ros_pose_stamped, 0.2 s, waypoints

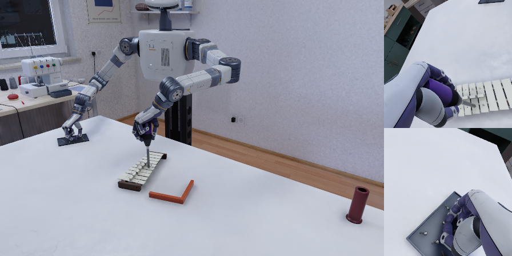R 499 -325 3, 12 29 -95, 92 -39 0, 0, tips 18 39 106, 19 51 108, 6 45 63, -11 43 56, -22 42 51. L 647 196 171, 0 1 -100, -42 91 1, 27, tips 14 -23 124, 24 -65 125, 6 -65 125, -10 -44 56, -22 -42 51. Base. Camera 1510 714 617, -87 -33 -38, -36 93 1
right_pose: {position: {x: 0.4990, y: -0.3248, z: 0.0030}, orientation: {x: -0.822, y: -0.547, z: -0.131, w: 0.087}}
right_gripper: {position: 0.0000}
right_thumb: {thumb_x: 0.0176, thumb_y: 0.0385, thumb_z: 0.1060}
right_index: {index_x: 0.0192, index_y: 0.0510, index_z: 0.1081}
right_middle: {middle_x: 0.0065, middle_y: 0.0452, middle_z: 0.0629}
right_ring: {ring_x: -0.0106, ring_y: 0.0432, ring_z: 0.0559}
right_little: {little_x: -0.0219, little_y: 0.0422, little_z: 0.0510}
left_pose: {position: {x: 0.6467, y: 0.1963, z: 0.1709}, orientation: {x: -0.217, y: 0.976, z: 0.006, w: 0.004}}
left_gripper: {position: 0.0271}
left_thumb: {thumb_x: 0.0144, thumb_y: -0.0227, thumb_z: 0.1237}
left_index: {index_x: 0.0238, index_y: -0.0647, index_z: 0.1251}
left_middle: {middle_x: 0.0058, middle_y: -0.0649, middle_z: 0.1253}
left_ring: {ring_x: -0.0102, ring_y: -0.0437, ring_z: 0.0562}
left_little: {little_x: -0.0216, little_y: -0.0418, little_z: 0.0506}
base: {forward: 0.0000, left: 0.0000, turn_left: 0.000}

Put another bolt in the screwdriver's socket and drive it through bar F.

right_pose: {position: {x: 0.4990, y: -0.3248, z: 0.0130}, orientation: {x: -0.820, y: -0.548, z: -0.135, w: 0.092}}
right_thumb: {thumb_x: 0.0205, thumb_y: 0.0555, thumb_z: 0.0950}
right_index: {index_x: 0.0232, index_y: 0.0360, index_z: 0.0961}
right_middle: {middle_x: 0.0065, middle_y: 0.0442, middle_z: 0.0639}
right_ring: {ring_x: -0.0105, ring_y: 0.0422, ring_z: 0.0569}
right_little: {little_x: -0.0214, little_y: 0.0418, little_z: 0.0518}
left_pose: {position: {x: 0.6456, y: 0.1937, z: 0.1789}, orientation: {x: -0.221, y: 0.975, z: 0.007, w: 0.003}}
left_gripper: {position: 0.0122}
left_thumb: {thumb_x: 0.0159, thumb_y: -0.0577, thumb_z: 0.1097}
left_index: {index_x: 0.0218, index_y: -0.0505, index_z: 0.1201}
left_middle: {middle_x: 0.0057, middle_y: -0.0507, middle_z: 0.1192}
left_ring: {ring_x: -0.0101, ring_y: -0.0435, ring_z: 0.0559}
left_little: {little_x: -0.0212, little_y: -0.0416, little_z: 0.0512}
base: {forward: -0.0001, left: -0.0003, turn_left: 0.000}
